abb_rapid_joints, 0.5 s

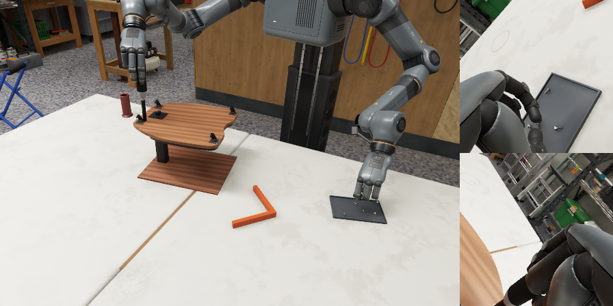R joints 44 38 -24 91 62 -69 -13, 687 -148 1084, 13 7 -99, 67 73 15, 16, tips 3 30 121, 25 65 124, 6 60 123, -14 43 56. L joints -30 43 -3 110 19 -44 26, 382 461 800, -5 7 -100, -99 -16 4, 0, tips 17 -35 107, 25 -58 109, 6 -44 75, -13 -40 67. Torso joints 740. Base. Camera 1197 638 1406, -64 -55 -54, -66 75 2
T_ROB_R: MoveAbsJ [43.6,38.4,-23.6,90.6,62.1,-68.6,-13.4], vmax, fine, tool0;
T_ROB_R: g_MoveTo 16.1;
T_ROB_R: Set_thumb [3.3,29.9,120.5];
T_ROB_R: Set_index [25.2,65.1,124.5];
T_ROB_R: Set_middle [5.6,60.1,123.3];
T_ROB_R: Set_ring [-13.6,42.8,56.2];
T_ROB_L: MoveAbsJ [-30.1,43.1,-3.3,110.3,18.9,-43.6,25.7], vmax, fine, tool0;
T_ROB_L: g_MoveTo 0.0;
T_ROB_L: Set_thumb [17.5,-35.0,107.3];
T_ROB_L: Set_index [24.9,-58.2,109.2];
T_ROB_L: Set_middle [5.6,-44.0,74.9];
T_ROB_L: Set_ring [-13.1,-39.8,66.8];
Set_torso [740.4];
Set_base [0.0,0.0,0.0];

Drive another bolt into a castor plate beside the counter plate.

T_ROB_R: MoveAbsJ [43.4,37.7,-24.5,88.3,62.4,-68.4,-14.4], vmax, fine, tool0;
T_ROB_R: g_MoveTo 25.4;
T_ROB_R: Set_thumb [4.6,25.2,120.5];
T_ROB_R: Set_index [25.2,69.3,124.5];
T_ROB_R: Set_middle [5.6,64.4,123.3];
T_ROB_R: Set_ring [-13.5,42.8,56.2];
T_ROB_L: MoveAbsJ [-29.5,43.1,-3.6,110.0,18.9,-44.1,25.8], vmax, fine, tool0;
T_ROB_L: g_MoveTo 0.1;
T_ROB_L: Set_thumb [17.5,-34.9,107.2];
T_ROB_L: Set_index [25.3,-57.7,108.9];
T_ROB_L: Set_middle [5.6,-44.0,75.0];
T_ROB_L: Set_ring [-13.2,-39.8,66.9];
Set_torso [739.5];
Set_base [-0.1,0.0,0.0];
